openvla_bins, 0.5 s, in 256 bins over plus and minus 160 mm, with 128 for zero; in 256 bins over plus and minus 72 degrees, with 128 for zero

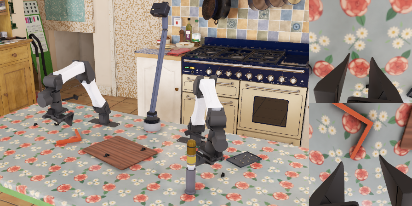R -466 103 1965, 4 92 39, 88 15 -45, 75. L 199 266 1684, -17 90 41, 72 -17 67, 44. Camera 1600, -1 -95 -32

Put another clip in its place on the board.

128 128 128 128 128 128 255 197 137 101 138 91 125 149
